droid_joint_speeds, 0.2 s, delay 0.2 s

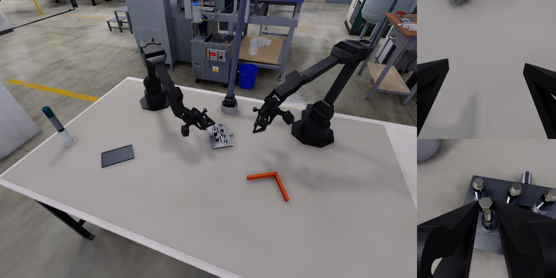R joints 50 26 101 60 64 -119, 226 -31 68, -54 57 -62, 71 71 3, 13. L joints 50 -10 125 14 51 -47, 238 192 113, 1 -32 -95, -100 0 -1, 66. Camera 967 231 738, -66 -25 -71, -34 94 -2

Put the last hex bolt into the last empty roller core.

[0.00, 0.03, 0.00, 0.00, 0.02, 0.00, 0.86, 0.00, 0.00, 0.00, 0.00, 0.00, 0.00, 0.00]
